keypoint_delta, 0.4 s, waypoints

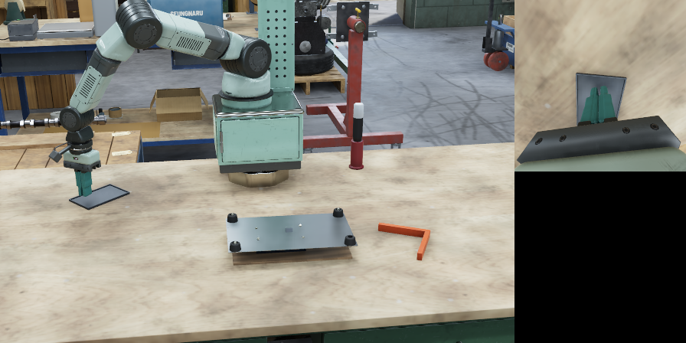R -510 801 1839, -1 100 -2, -90 0 44, 5. Camera 838, -1 38 93, 100 2 0

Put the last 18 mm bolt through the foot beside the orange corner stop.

R573464479500497475488498468
